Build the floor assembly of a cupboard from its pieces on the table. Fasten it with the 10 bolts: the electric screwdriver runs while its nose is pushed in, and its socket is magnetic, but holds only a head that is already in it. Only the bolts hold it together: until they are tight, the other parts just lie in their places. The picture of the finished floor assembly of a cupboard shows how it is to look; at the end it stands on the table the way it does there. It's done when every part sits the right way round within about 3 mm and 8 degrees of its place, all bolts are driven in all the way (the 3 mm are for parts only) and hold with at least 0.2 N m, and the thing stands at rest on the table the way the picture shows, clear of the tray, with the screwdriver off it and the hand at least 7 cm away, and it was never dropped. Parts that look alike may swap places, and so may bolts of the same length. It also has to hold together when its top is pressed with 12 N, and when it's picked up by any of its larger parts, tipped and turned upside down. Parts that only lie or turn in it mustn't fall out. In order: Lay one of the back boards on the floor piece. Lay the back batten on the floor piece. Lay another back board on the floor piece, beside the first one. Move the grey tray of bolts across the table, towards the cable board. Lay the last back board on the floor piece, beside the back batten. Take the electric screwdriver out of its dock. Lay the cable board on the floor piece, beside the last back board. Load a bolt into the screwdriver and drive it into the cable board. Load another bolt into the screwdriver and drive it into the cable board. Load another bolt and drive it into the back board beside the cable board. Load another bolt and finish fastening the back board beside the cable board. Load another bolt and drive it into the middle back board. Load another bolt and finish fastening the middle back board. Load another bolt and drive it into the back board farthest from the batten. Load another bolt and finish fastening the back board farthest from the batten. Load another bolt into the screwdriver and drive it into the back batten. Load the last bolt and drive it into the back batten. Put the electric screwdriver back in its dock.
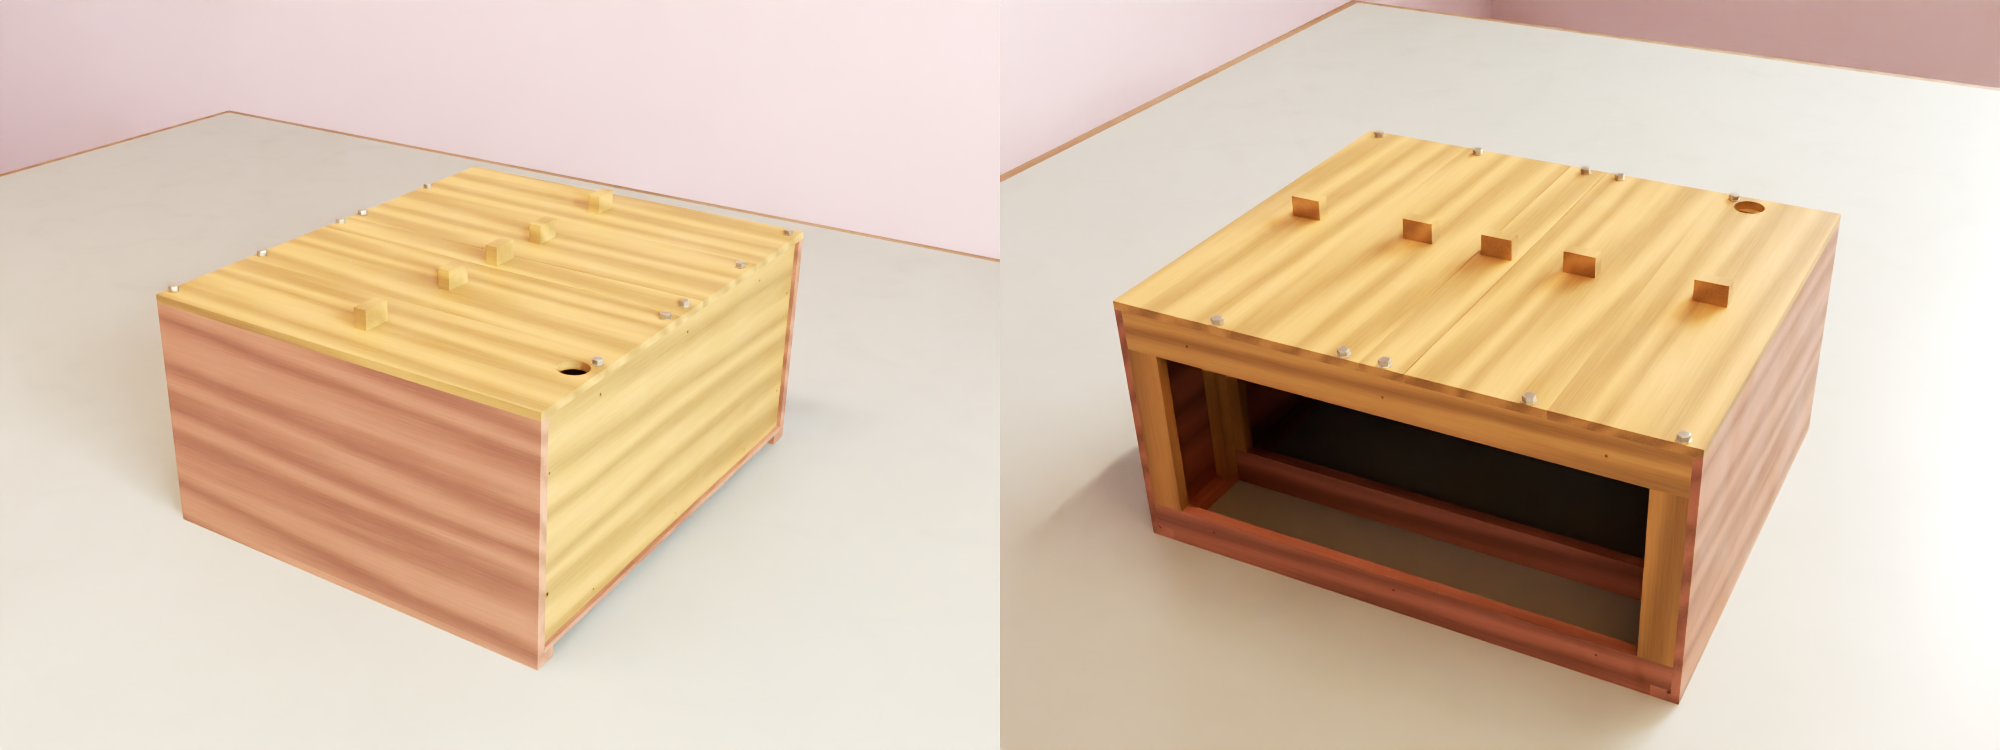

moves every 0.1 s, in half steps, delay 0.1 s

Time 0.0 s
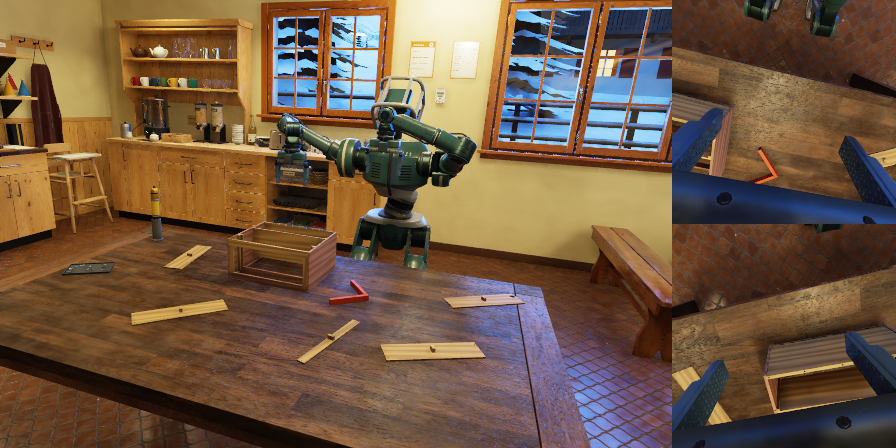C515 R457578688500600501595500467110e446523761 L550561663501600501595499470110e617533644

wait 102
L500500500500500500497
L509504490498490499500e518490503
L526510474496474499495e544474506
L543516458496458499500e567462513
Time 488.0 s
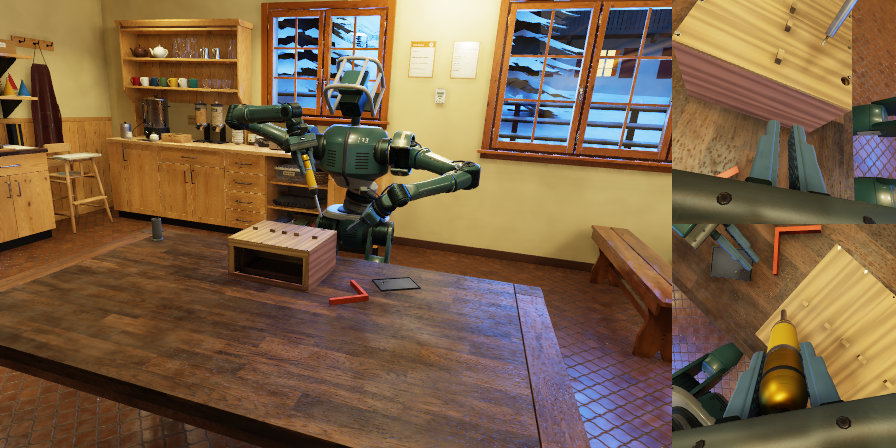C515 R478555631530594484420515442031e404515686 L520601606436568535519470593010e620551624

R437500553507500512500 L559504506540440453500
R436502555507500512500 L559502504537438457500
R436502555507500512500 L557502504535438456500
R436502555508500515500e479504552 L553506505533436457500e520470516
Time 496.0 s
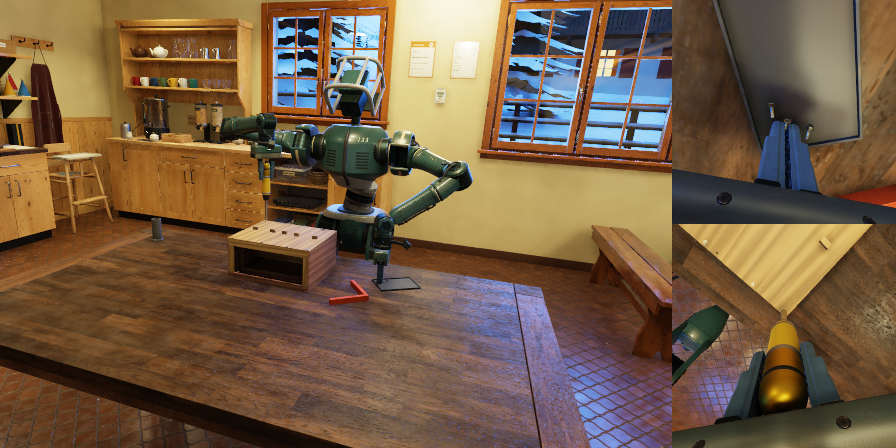C515 R439570664500600500417500443031e390529721 L548649605501600499484499401002e609552618

L500486500
R499498502 L500486500
L500488500
R500500500 L500490500
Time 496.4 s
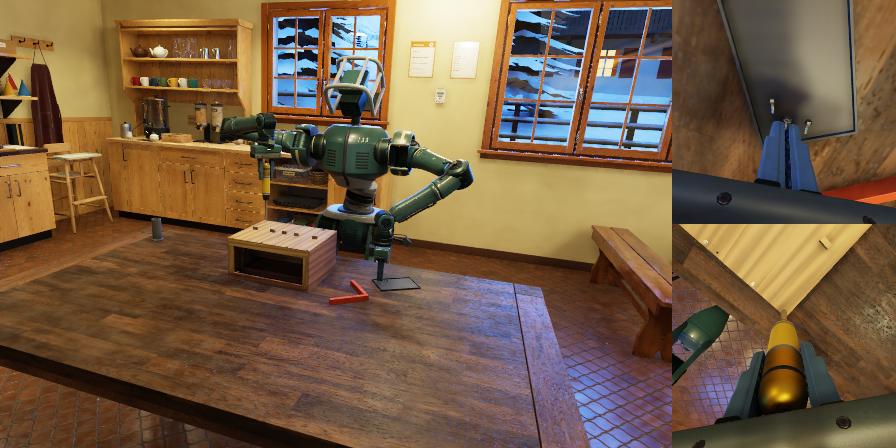C515 R439570665501600499417500444031e390529722 L548646605501600499484499401002e610551618

L501488498
R500502500 L501488498
R501502498 L500490500
R501506498
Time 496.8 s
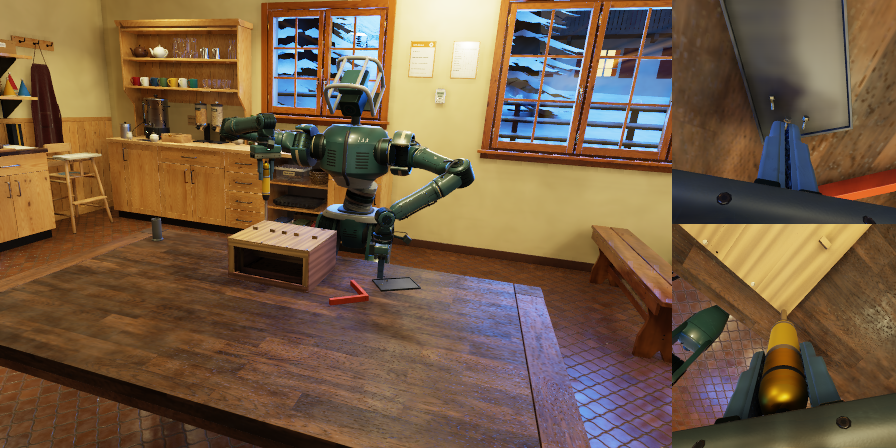C515 R439570665501600499418500443031e390529722 L549644605501600499484499401002e610550619

R500508500
R500508500
R500508500
R500508500
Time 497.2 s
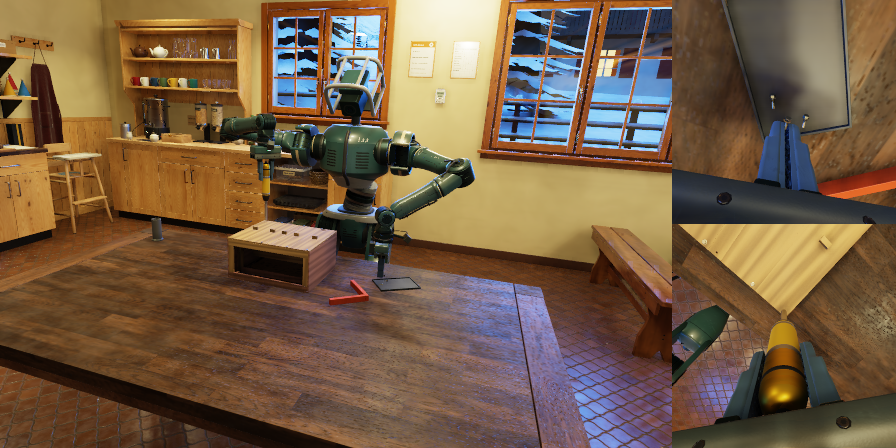C515 R439571665501600500417500443031e390530721 L549643605501600498484499401002e610550619

R500510500
L498500499
hold
R498508499
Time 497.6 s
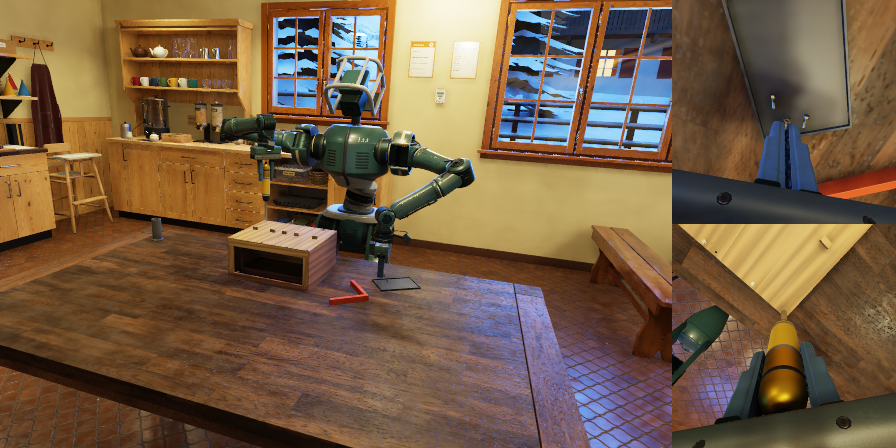C515 R439571665501600500418500443031e390530722 L548643605501600498484499401002e610550619

hold
hold
hold
R500508500
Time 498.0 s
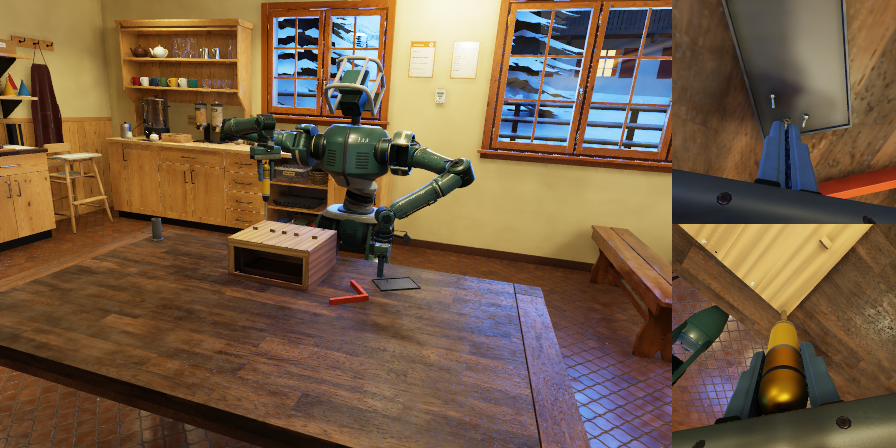C515 R439572665501600500418501443031e390530722 L548643605501600499484499401002e610550619

hold
hold
R500508500
hold
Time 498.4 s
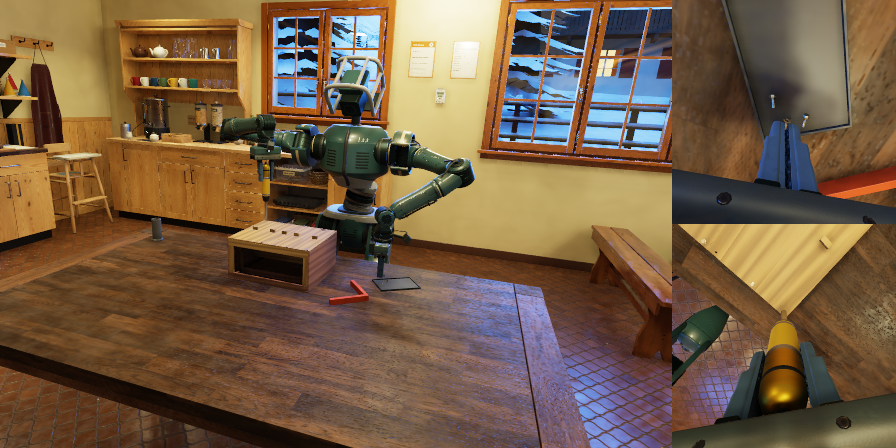C515 R439572665501600500418501443031e390530722 L548643605501600499484499401002e610550619

hold
R498508499
hold
R500510500
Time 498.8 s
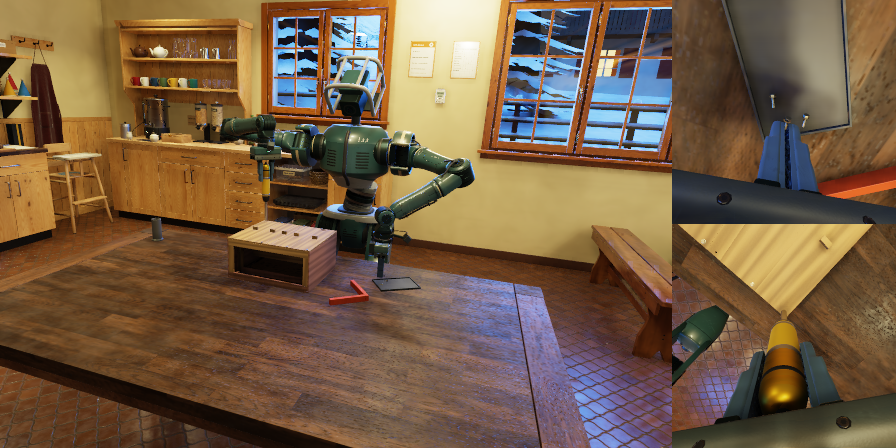C515 R439572665501600500418501443031e390530722 L548643605501600499484499401002e610550618

hold
hold
hold
R500508500
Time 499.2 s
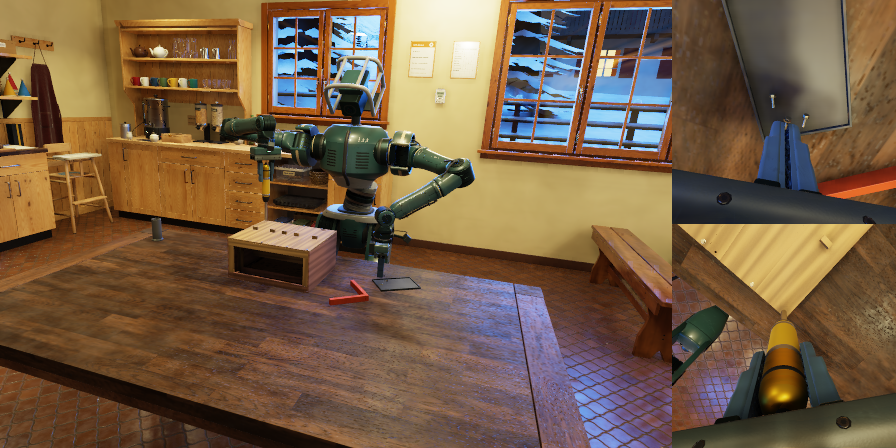C515 R439572665501600499418500443031e390530722 L548643605501600498484499401002e610550619

hold
R500510500
hold
hold
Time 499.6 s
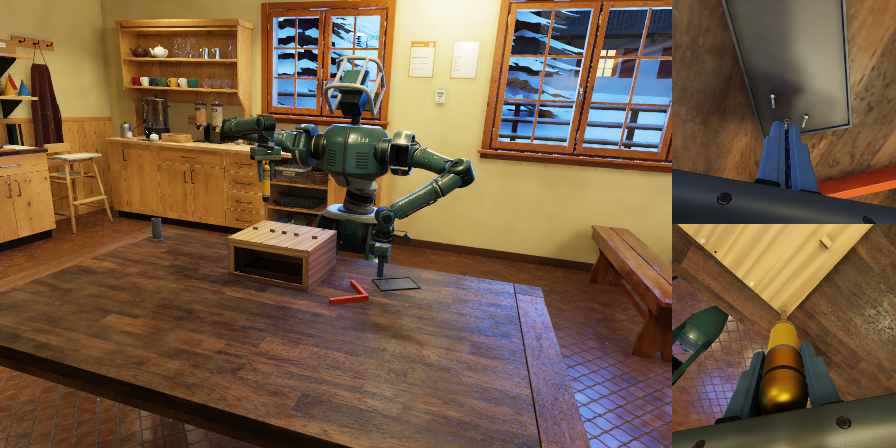C515 R439572665501600499418500443031e390530722 L548643605501600498484499401002e610550618

R500510500
hold
hold
hold
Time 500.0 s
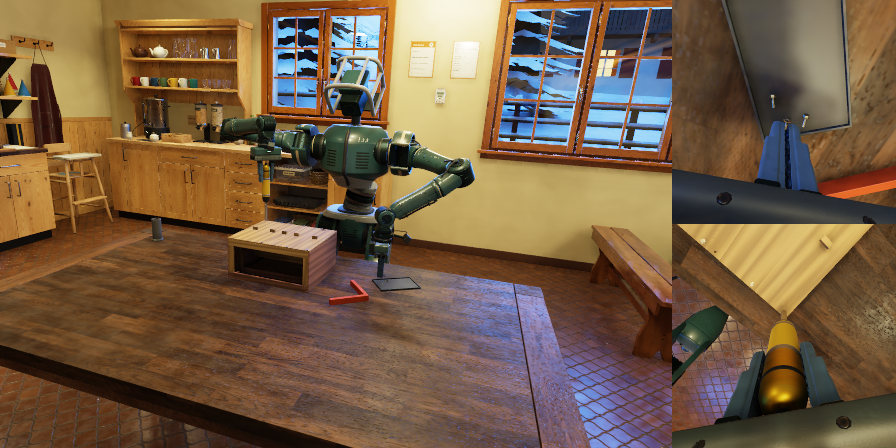C515 R439572665501600499418500443031e390530722 L548643605501600498484499401002e610550618

hold
hold
hold
hold
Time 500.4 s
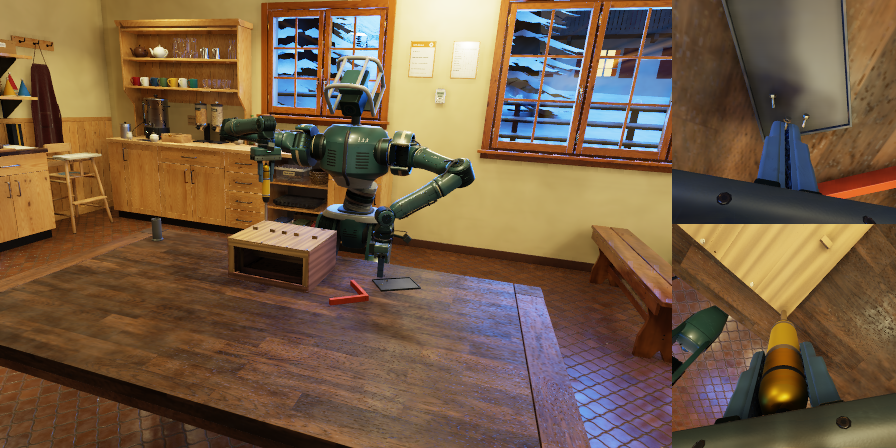C515 R439572665501600499418500443031e390530722 L548643605501600499484499401002e610550618

hold
hold
hold
hold
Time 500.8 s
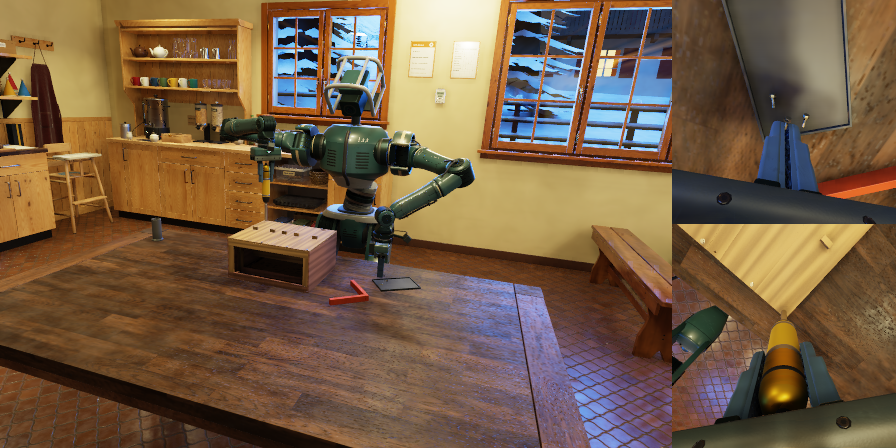C515 R439573665501600499418500443031e390530722 L548643605501600499484499401002e610550618

R500506500
R500502500
R500498500
R500498500
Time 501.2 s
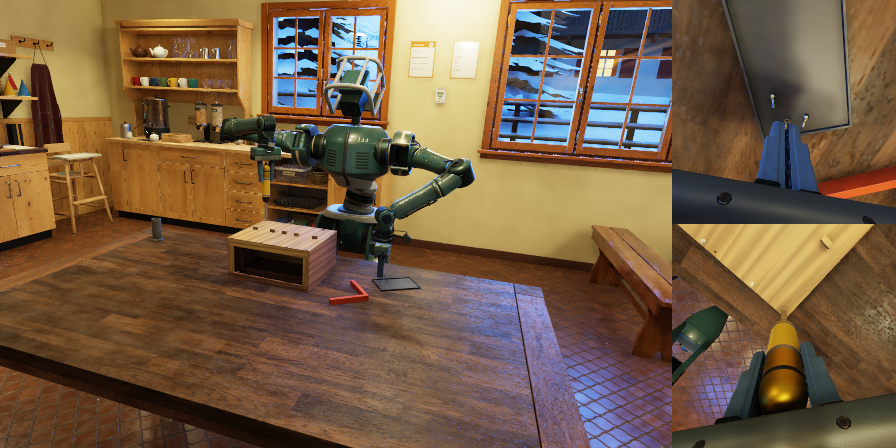C515 R439572665501600499418500443031e390530722 L548643605501600499484499401002e610550618

R500498500
hold
hold
hold
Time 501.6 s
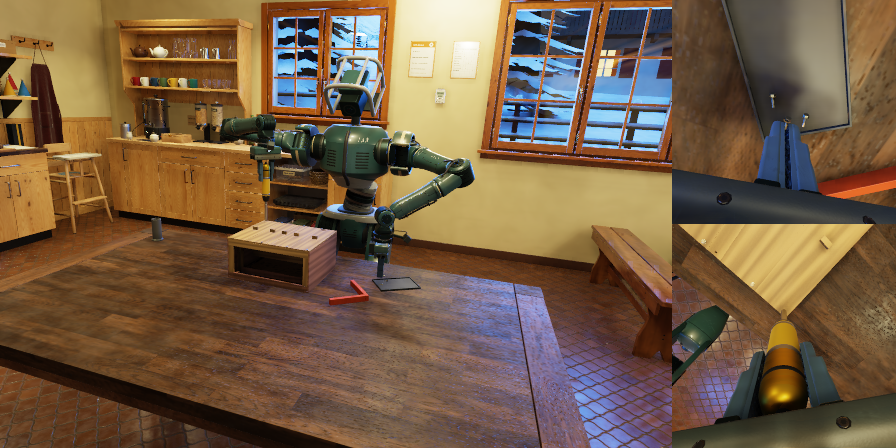C515 R439572665501600499418500443031e390530722 L548643605501600499484499401002e610550619

hold
hold
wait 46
R495500503499500496500 L498496501501508502500
R486500506495500488500 L491490502503522505500
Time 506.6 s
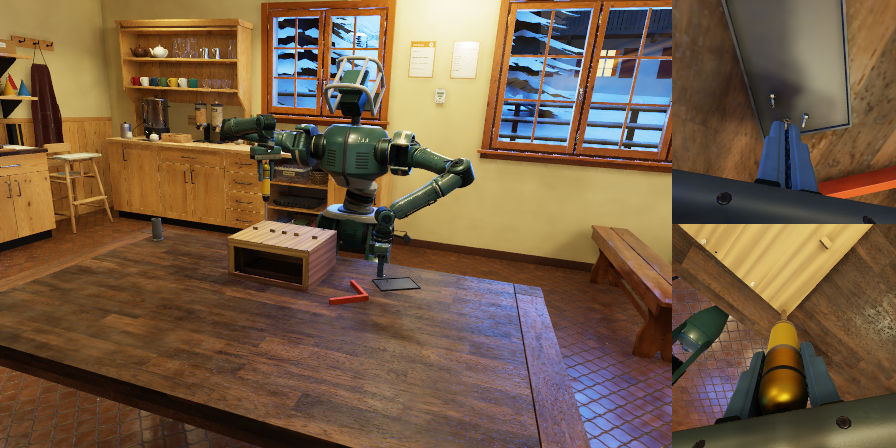C515 R439572665501600499418500443031e390530723 L548643605501600499483499401002e610550619

R473504513489500480500 L484480504504540509500
R461506520485500473500 L481472507504554514500
R456510523482500468500 L477468508505566520500e515482506
R454514522482500468500 L473464507502574523500
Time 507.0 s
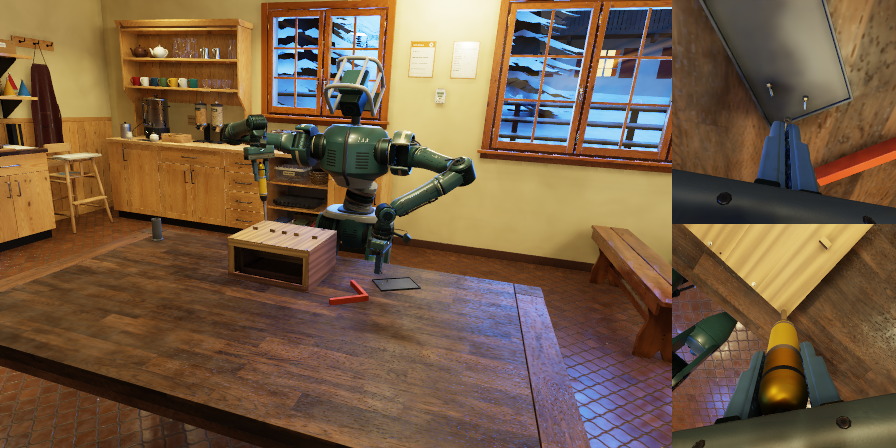C515 R432572668517598491418509443031e390540740 L545639606493600502453499412002e613548620

R459516519484500470500 L473462507499580525500
R464516517484500475500 L473462507497582526500
R476510512488500482500 L474462505494580527500
R485504508493500490500 L474464503491580531500
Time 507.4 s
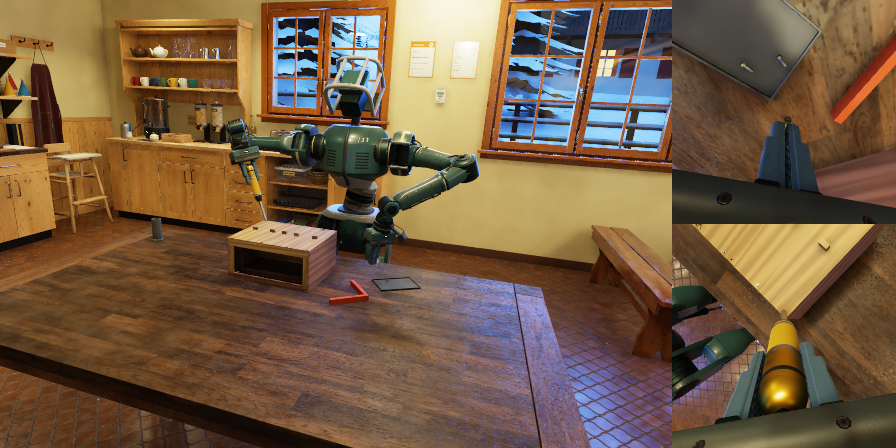C515 R423574673538590480422520441031e395548755 L538631607478597510413485452002e616546621

R495492505495500495500 L477466502489578532500
R499482502 L478466504484578533500e512500508
R505468497 L477466502482576534500
R510456493 L476466497479576536500
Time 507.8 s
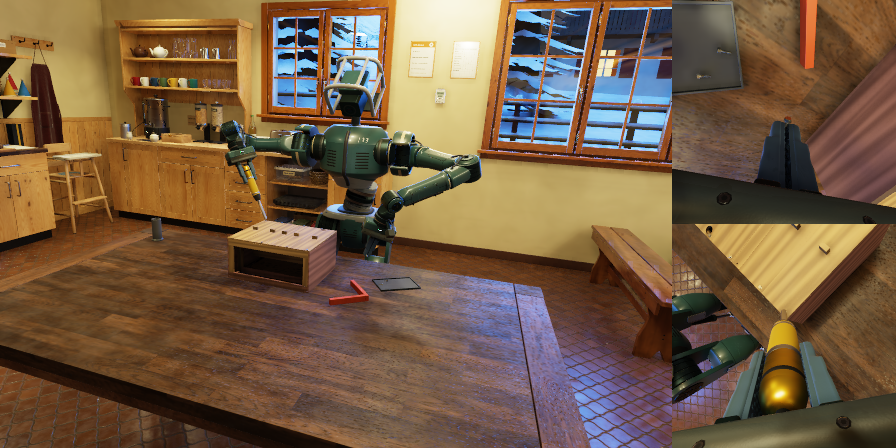C515 R422573673541588478422521440031e396549755 L532623608464591518408462508002e619547623

R529456479 L474468495477574537500
R553468459 L474470497474572540500
R572476444 L472468496471570542500
R580478438500500500500e480450424 L471468494469568541500
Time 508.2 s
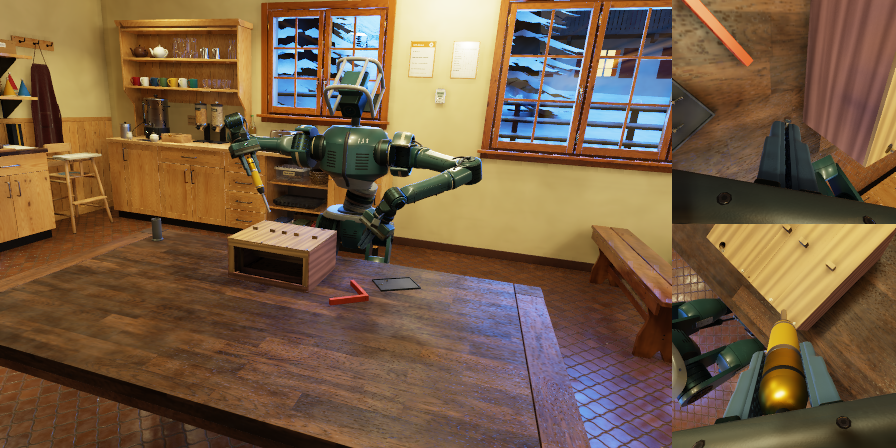C515 R430565667541589478422521440031e392543745 L526615608451583526440446559002e620550624

R580480438 L468468495467566543500
R579480435e491444414 L466470494465566544500
R579482435 L464470494462562545500
R578480433 L463468491460560547500
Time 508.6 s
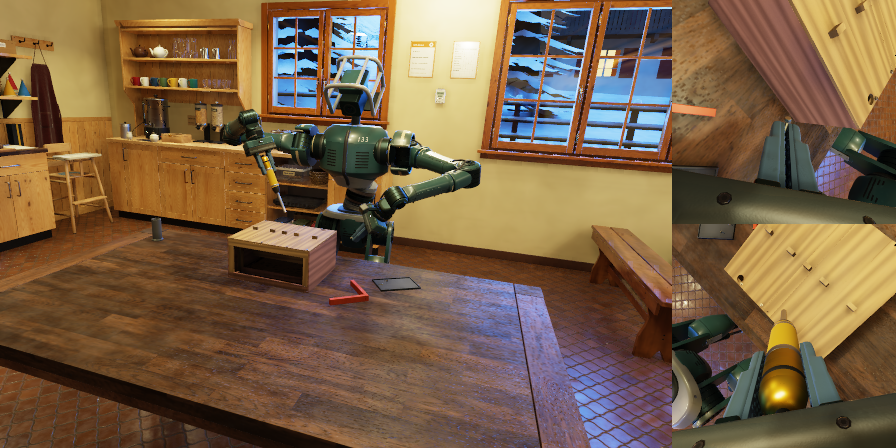C515 R447561654541589479423521440031e390531726 L519608608440573533493454589002e618554623

R581480434 L465468492460554545500
R581476436 L468472495464546540500
R581476436e531448405 L474478495470536533500
R579478433 L480482496476526526500
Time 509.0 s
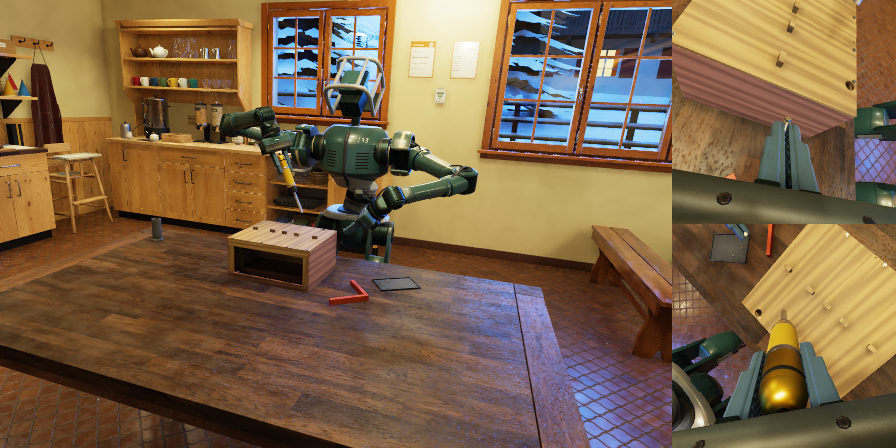C515 R464557640541589479423521441031e394521705 L512602607432563538537485592002e615558622

R579478433 L488488499484518518500
R581478436 L496494499493508509500
R578478437 L500498500
R571484441e557472431
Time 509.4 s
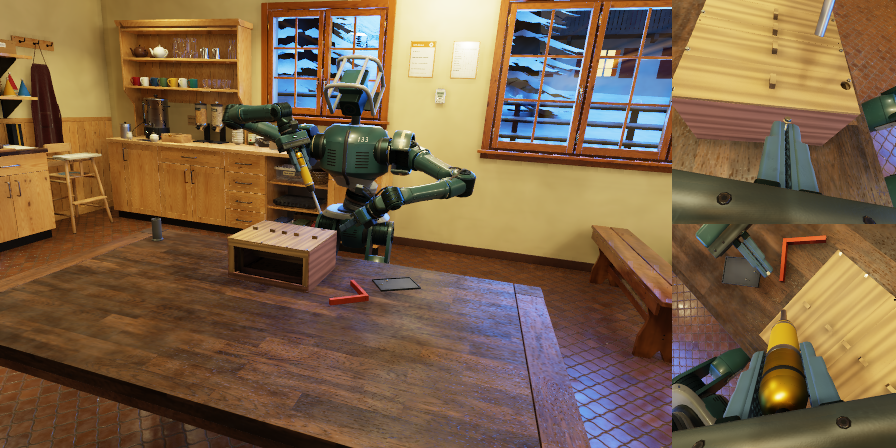C515 R481553626541589479422521441031e405513686 L510600606430559540548498588002e614559622

R555494453
R534508470
R516512486
hold
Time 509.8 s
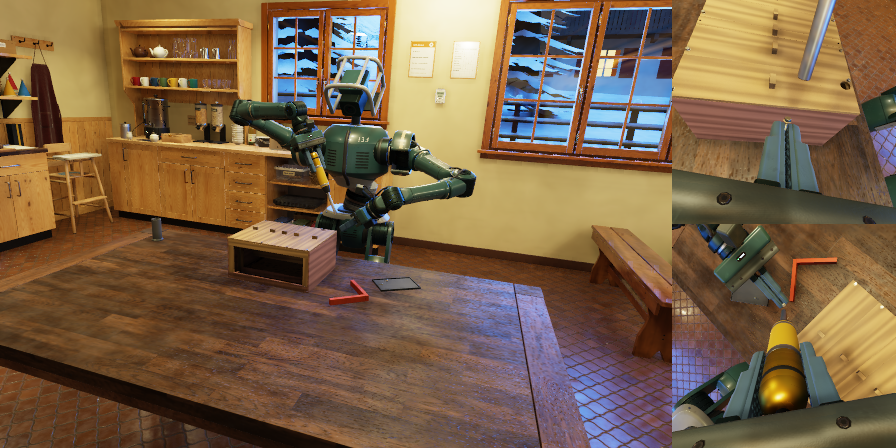C515 R492553618541589479422521441031e412511678 L511600606430559540548498588002e614560622

R500500500
hold
hold
hold
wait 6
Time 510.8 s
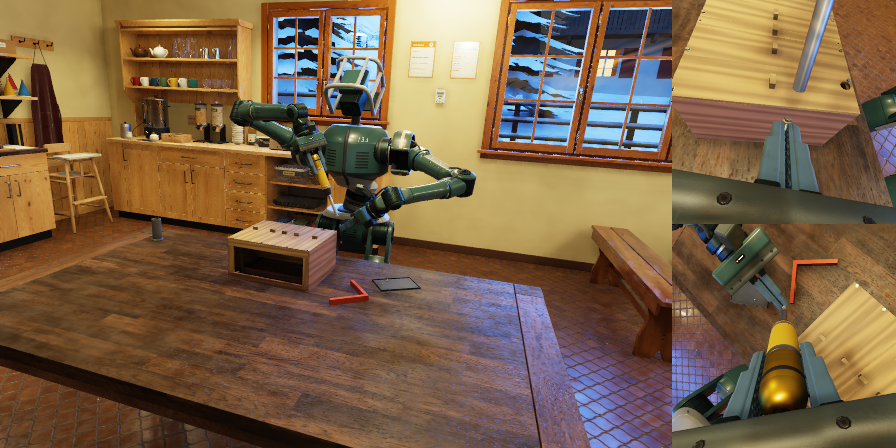C515 R492553618541589478422521441031e412511678 L511600606430559539547498588002e614559622

hold
hold
R500498500
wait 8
R502504499
R507516496
R512524493
R510524493
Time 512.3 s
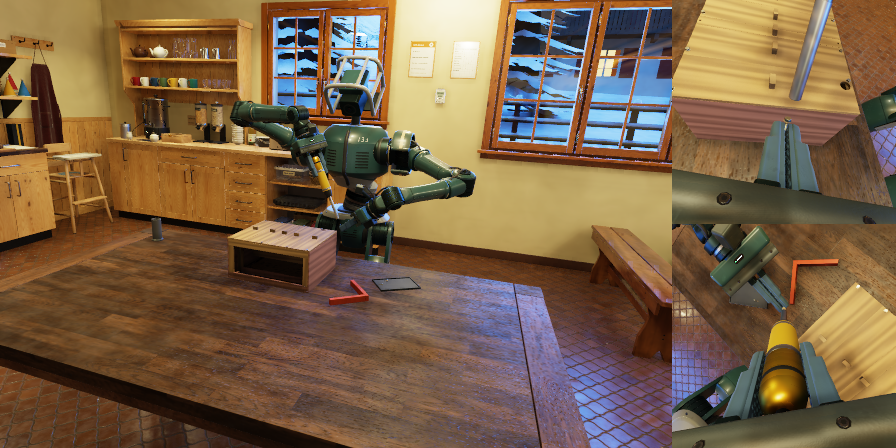C515 R494557617541589478422521441031e413512676 L511600606430559539547498588002e614559622

R508518494 L500500500
R505512497
R504504499503510497500
R504500501512528493500
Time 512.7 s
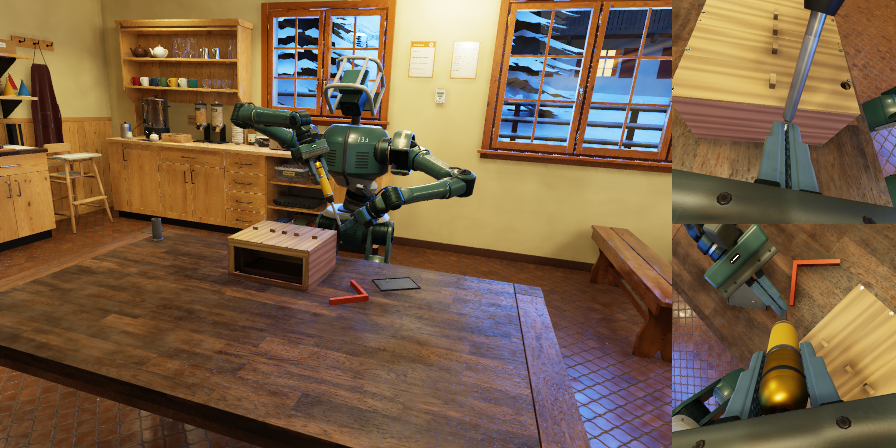C515 R495560616541589478421522443031e413513675 L511600606430559539547498588002e614560622

R504498501517542490500 L500498500
R504498501520546489500
R502496501520546489500e507482506
R499496502520546487500
